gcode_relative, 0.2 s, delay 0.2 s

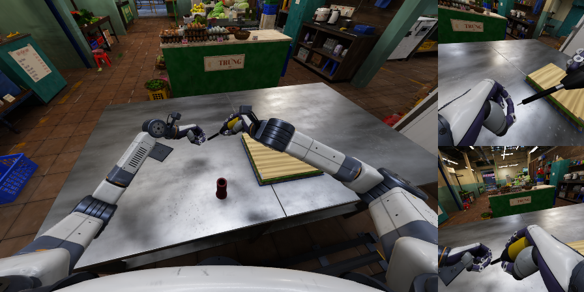R 556 -31 225, 26 67 -69, 96 -23 14, 27, tips 15 24 124, 23 65 125, 6 66 126, -10 43 56, -22 42 51. L 591 66 110, -24 -70 -67, -97 24 10, 0, tips 17 -42 106, 19 -52 108, 7 -44 70, -10 -41 62, -22 -40 56. Base. Head 0 48. Camera 129 0 596, 67 0 -74, 0 -100 0

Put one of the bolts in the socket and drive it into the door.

T1 G91 G1 X-4.9 Y-14.2 Z1.3 A-3.2 B1.1 C1.7 S11.7
T2 G91 G1 X5.4 Y17.1 Z-6.1 A3.8 B-0.2 C5.8 S2.5
T2 M100 (thumb) 0.1 3.1 0.9
T2 M100 (index) -0.2 -4.1 0.5
T2 M100 (middle) 0.0 0.1 0.9
T2 M100 (ring) 0.0 0.1 0.9
T2 M100 (little) 0.0 0.0 1.0
